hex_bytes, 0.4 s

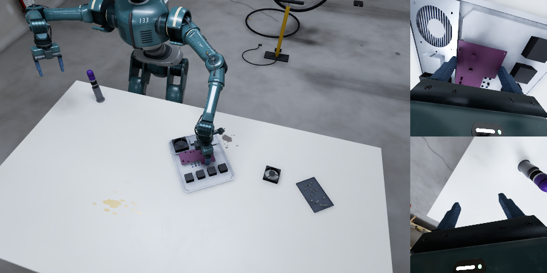R -726 868 1084, -7 97 -23, 77 20 61, 84. L -4 1108 771, -3 100 8, 31 8 -95, 90. Base. Camera 1136, 0 78 62, 100 0 0

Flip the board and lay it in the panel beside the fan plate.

8008008008008008003B77F97E182B7298048034A7800800800
